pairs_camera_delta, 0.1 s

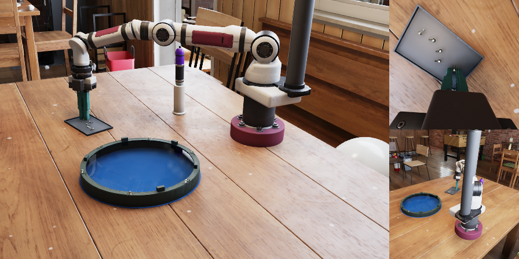R -371 -45 1469, -4 93 36, -97 -13 23, 6. Camera 585, 3 -91 -41

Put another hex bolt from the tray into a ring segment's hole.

position x=+2 y=-5 z=-5 rotation rx=+0.7 ry=-0.4 rz=-0.4 grip=-6
